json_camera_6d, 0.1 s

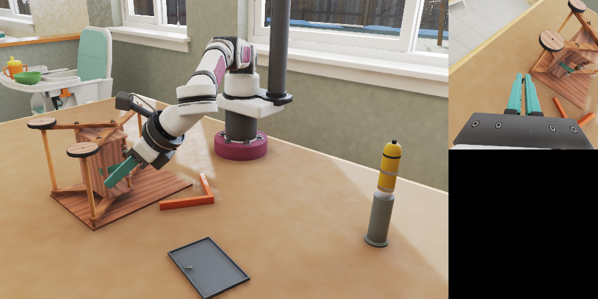R -206 55 724, -68 54 50, 24 -48 84, 6. Camera 1261, 0 -92 -40
{"arm": {"position": [-0.206, 0.055, 0.724], "rotation": [-0.698, -0.688, -0.199, 0.238, -0.484, 0.842], "gripper": 0.006}}

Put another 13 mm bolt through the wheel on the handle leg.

{"arm": {"position": [-0.243, 0.015, 0.720], "rotation": [-0.511, -0.811, -0.286, 0.279, -0.471, 0.837], "gripper": 0.000}}
